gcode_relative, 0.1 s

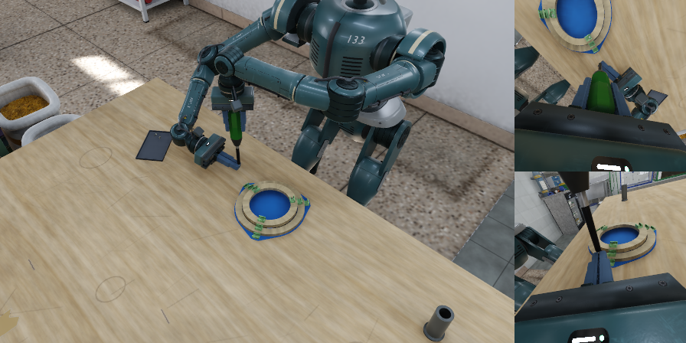R 438 -108 826, -26 94 -22, 96 27 0, 1. L 436 -96 987, 0 0 -100, 67 -75 0, 33. Base. Camera 1043 619 1759, -48 -51 -72, -70 71 -3

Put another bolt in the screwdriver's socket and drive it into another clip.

T1 G91 G1 X0.0 Y0.0 Z0.0 A0.0 B0.0 C0.0 S0.2
T2 G91 G1 X0.1 Y0.5 Z-0.2 A0.0 B-0.2 C1.8 S0.0
